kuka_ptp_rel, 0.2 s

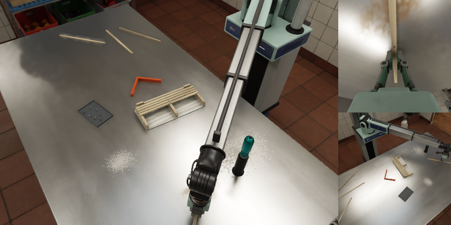R joints -33 85 279 285 0 -85 -6, 901 564 15, 1 0 -100, -64 77 -1, 11. Torso joints 605. Base. Camera 1202 821 987, -38 -54 -75, -82 58 0

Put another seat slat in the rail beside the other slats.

PTP_REL {A1 0.00, A2 0.06, A3 0.0, A4 0.0, A5 -0.01, A6 -0.06, A7 0.00}
GRIP(6.8)
